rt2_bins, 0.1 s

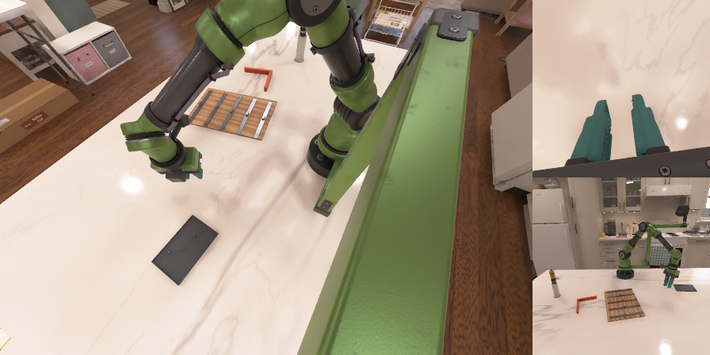R 324 298 75, 13 -22 -97, -86 -51 0, 26. Camera 12 442 530, 24 -44 -87, -88 -48 0

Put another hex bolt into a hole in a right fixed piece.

0 119 143 126 121 124 152 185
